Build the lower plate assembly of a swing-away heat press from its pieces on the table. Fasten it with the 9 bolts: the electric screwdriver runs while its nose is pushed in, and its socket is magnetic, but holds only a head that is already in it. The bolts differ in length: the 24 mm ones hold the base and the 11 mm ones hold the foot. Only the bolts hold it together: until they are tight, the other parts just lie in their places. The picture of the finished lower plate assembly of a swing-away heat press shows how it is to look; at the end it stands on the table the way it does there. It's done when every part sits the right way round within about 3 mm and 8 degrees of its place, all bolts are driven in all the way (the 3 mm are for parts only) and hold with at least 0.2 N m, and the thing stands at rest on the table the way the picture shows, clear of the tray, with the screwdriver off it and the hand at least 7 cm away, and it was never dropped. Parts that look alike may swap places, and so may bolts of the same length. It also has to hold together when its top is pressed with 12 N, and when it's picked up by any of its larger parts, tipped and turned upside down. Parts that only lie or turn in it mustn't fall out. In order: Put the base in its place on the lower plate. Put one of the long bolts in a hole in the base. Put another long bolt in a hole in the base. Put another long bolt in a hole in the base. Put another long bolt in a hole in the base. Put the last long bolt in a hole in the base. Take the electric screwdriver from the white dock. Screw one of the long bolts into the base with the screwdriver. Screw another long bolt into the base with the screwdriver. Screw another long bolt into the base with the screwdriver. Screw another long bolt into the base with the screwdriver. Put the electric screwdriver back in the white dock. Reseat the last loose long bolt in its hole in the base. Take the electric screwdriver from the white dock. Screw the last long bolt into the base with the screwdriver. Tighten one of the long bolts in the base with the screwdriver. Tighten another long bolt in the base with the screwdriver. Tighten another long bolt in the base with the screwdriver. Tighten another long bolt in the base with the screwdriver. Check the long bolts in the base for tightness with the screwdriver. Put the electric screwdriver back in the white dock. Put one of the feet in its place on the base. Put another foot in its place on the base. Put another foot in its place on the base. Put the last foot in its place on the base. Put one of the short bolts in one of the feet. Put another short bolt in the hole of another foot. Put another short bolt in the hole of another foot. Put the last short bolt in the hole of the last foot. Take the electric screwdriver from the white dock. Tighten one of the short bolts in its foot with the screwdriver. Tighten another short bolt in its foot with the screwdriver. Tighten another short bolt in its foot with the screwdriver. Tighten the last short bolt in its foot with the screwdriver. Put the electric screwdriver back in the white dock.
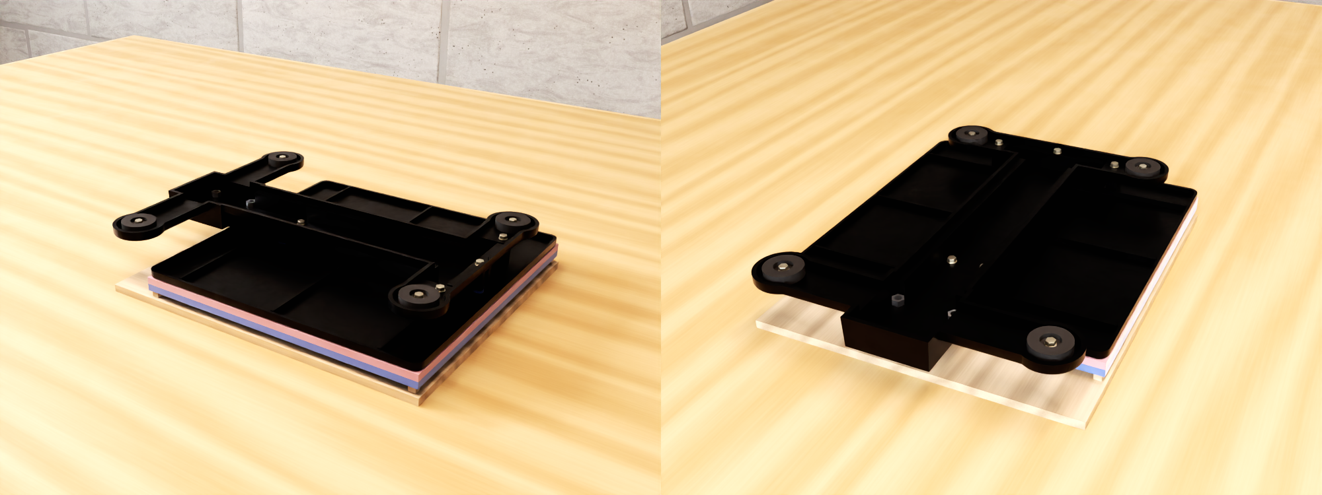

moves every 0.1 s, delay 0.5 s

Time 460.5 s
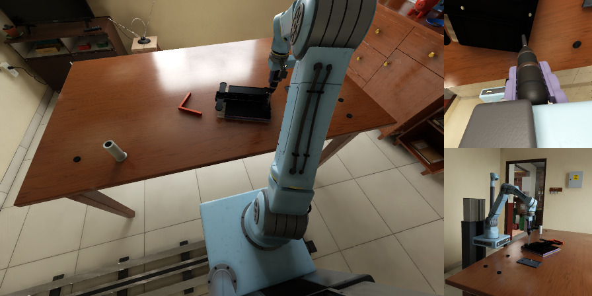C558 R553612404500600501597500523032e543530328

hold
hold
hold
hold
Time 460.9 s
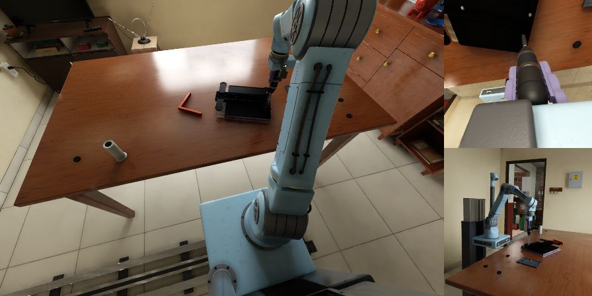C558 R553612404500600501597500523032e543530328

hold
hold
hold
hold
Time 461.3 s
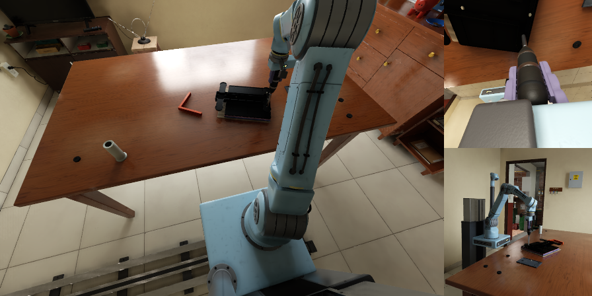C558 R553612404500600501597500523032e543530328

hold
hold
hold
hold
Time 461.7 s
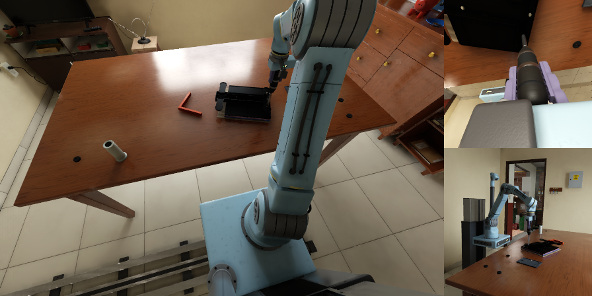C558 R553612404500600501597500523032e543530328

hold
hold
hold
hold
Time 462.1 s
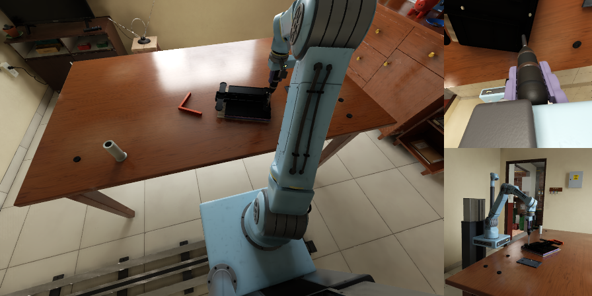C558 R553612404500600501597500523032e543530328

hold
hold
R500503500
R500504500
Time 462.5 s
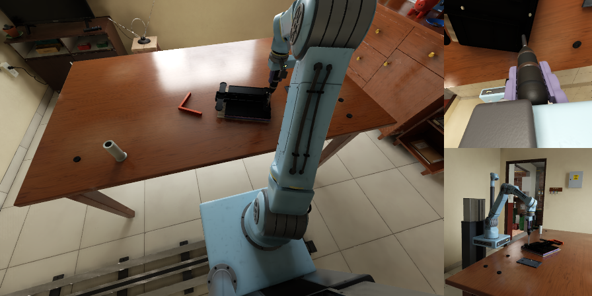C558 R553612404500600501597500523032e543530328

R500505499
R500506499
R500506500
hold
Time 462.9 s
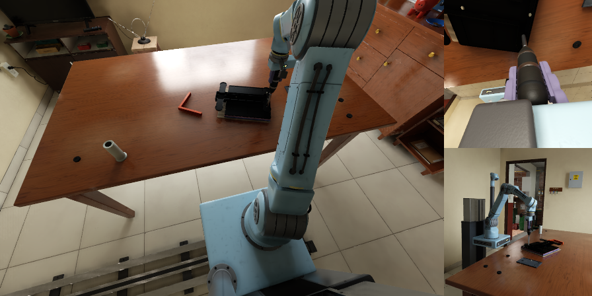C557 R553612404500600501597500523032e543530328

hold
hold
hold
hold
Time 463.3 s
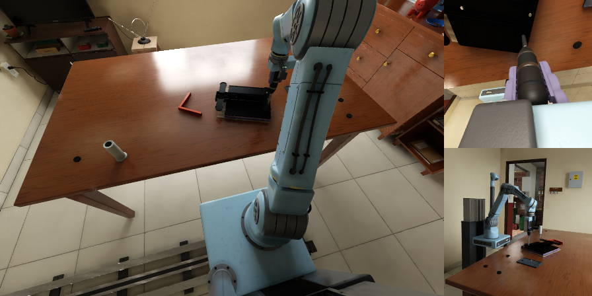C557 R553612404500600501597500523032e543530329

hold
hold
hold
hold
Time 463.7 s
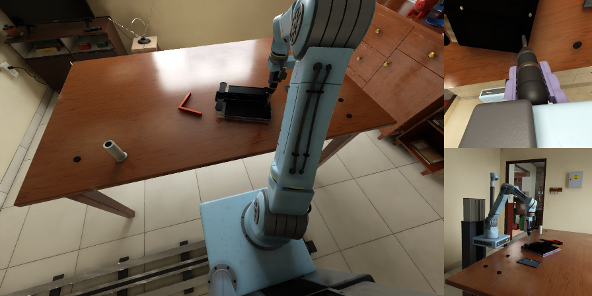C557 R553613404500600501597500523032e543531329

hold
hold
hold
hold
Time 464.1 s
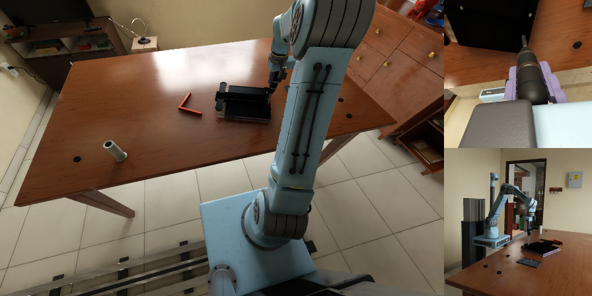C557 R553613404500600501597500523032e543531329

hold
R500501500
R500497500
hold
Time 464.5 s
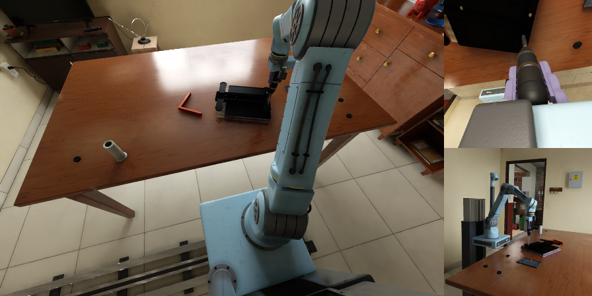C557 R553613404500600501597500523032e543531329

R500500499
hold
R500500500
hold
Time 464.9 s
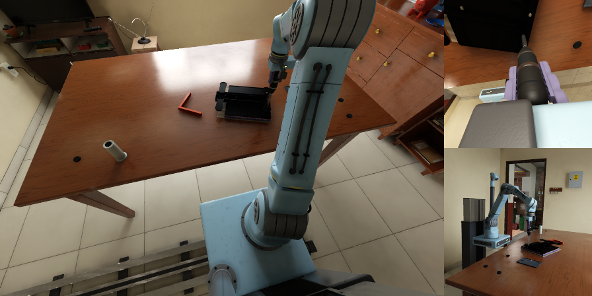C558 R553612404500600501597500523032e543530328

hold
hold
hold
hold
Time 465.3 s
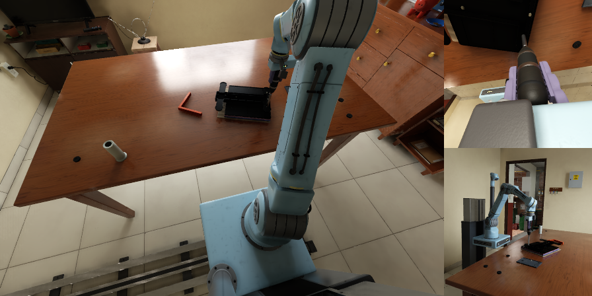C558 R553611404500600501597500523032e543530328

hold
hold
hold
hold
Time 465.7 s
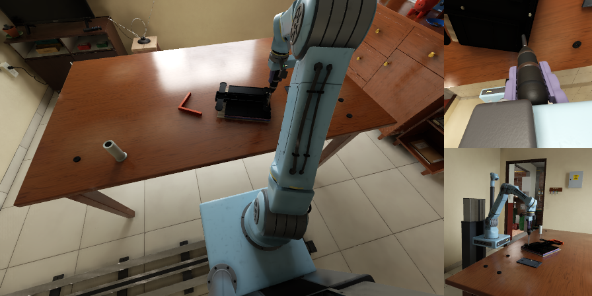C558 R553611404500600501597500523032e543530328

hold
hold
hold
hold
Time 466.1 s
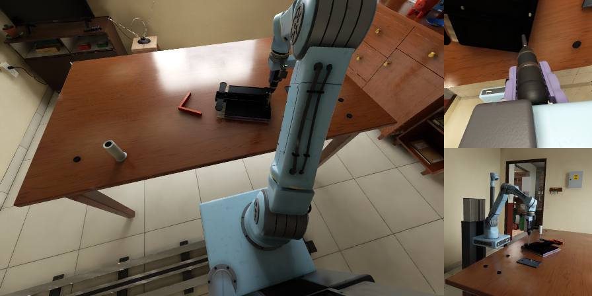C558 R553611404500600501597500523032e543530328

hold
hold
hold
hold
